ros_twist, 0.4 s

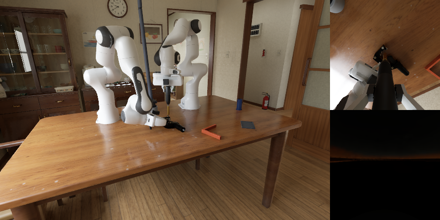R 335 -37 809, -18 94 -28, -98 -19 -1, 0. L 296 26 992, 1 0 -100, 64 77 0, 32. Camera 1354 -440 1218, -88 37 -30, 39 92 -3

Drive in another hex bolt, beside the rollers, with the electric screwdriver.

right_twist: {linear: {x: 0.000, y: 0.000, z: 0.000}, angular: {x: 0.00, y: 0.00, z: 0.00}}
right_gripper: {position: 0.000}
left_twist: {linear: {x: -0.045, y: 0.013, z: 0.005}, angular: {x: 0.00, y: 0.00, z: 0.00}}
left_gripper: {position: 0.000}
